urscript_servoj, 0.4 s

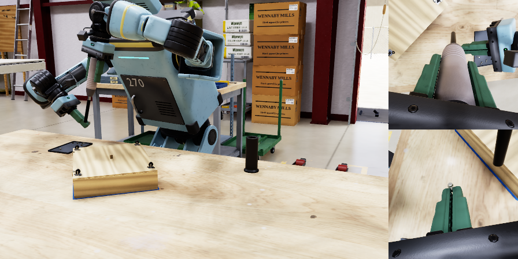R joints 82 28 -58 106 97 -83 127, 408 -11 877, -35 61 -71, 87 50 0, 2. L joints 129 33 -75 117 101 -91 86, 424 72 1050, 12 -21 -97, -2 -98 21, 34. Torso joints 380. Base. Camera 1254 1145 1168, -77 -60 -22, -61 79 -1
servoj([1.4313, 0.4967, -1.0060, 1.8421, 1.6987, -1.4400, 2.2079]) # right
rq_move(251) # right
servoj([2.2558, 0.5807, -1.3157, 2.0485, 1.7680, -1.5911, 1.5016]) # left
rq_move(177) # left
set_torso([0.380])
set_base([0.000, 0.000, 0.0000])

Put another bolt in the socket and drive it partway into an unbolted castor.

servoj([1.4303, 0.4962, -1.0075, 1.8399, 1.6979, -1.4401, 2.2062]) # right
rq_move(255) # right
servoj([2.2621, 0.5907, -1.2657, 2.2444, 1.7383, -1.5125, 1.6937]) # left
rq_move(254) # left
set_base([0.000, 0.000, 0.0002])
